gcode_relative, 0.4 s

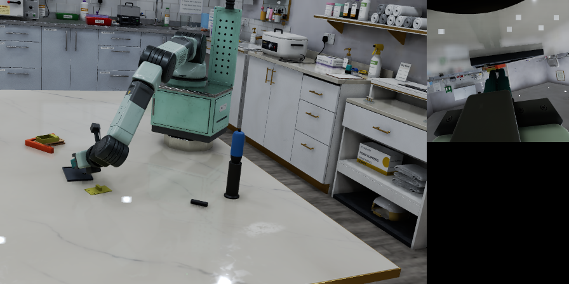R 511 -164 33, -39 -80 -45, 90 -43 0, 6. Camera 1778 732 598, -90 -32 -29, -36 93 10

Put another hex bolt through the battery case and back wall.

G91 G1 X-32.0 Y-49.3 Z22.5 A12.6 B-6.1 C12.0 S0.0
